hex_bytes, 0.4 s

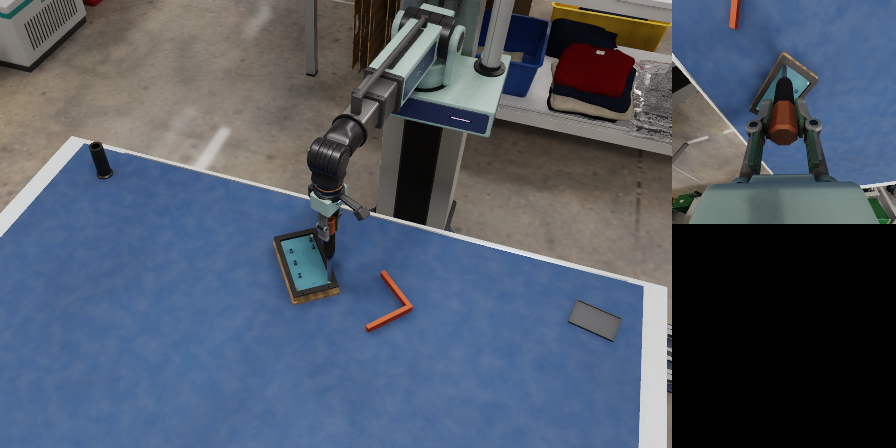R 0 1158 1012, 1 100 1, -60 1 -80, 27. Base. Camera 1390, 1 75 66, 100 -1 0

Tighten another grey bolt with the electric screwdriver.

7F080385B800800800FFF800800800
